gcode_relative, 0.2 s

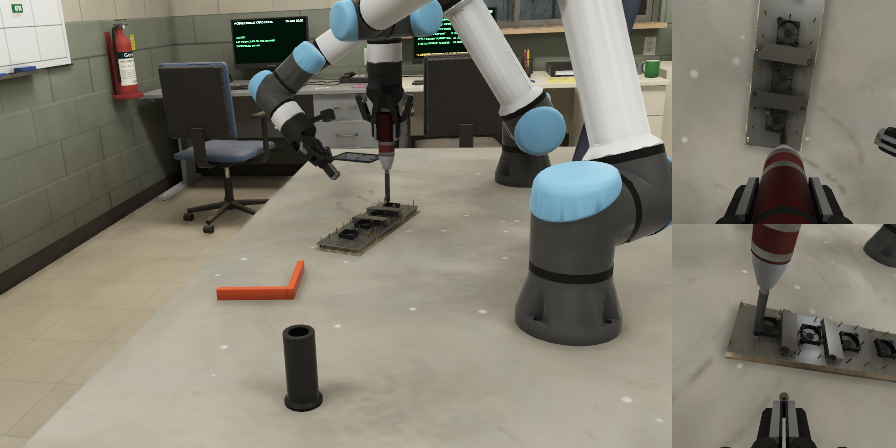R 525 -135 101, -64 36 -67, 27 93 25, 2. L 388 -117 197, 1 -1 -100, 98 -18 1, 36. Camera 209 1367 463, 19 -93 -31, -98 -18 -5

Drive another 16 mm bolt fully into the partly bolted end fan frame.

T1 G91 G1 X-24.1 Y40.6 Z-6.2 A-2.5 B5.7 C-4.2 S1.0
T2 G91 G1 X0.0 Y-0.5 Z-0.4 A0.0 B0.0 C0.0 S26.7
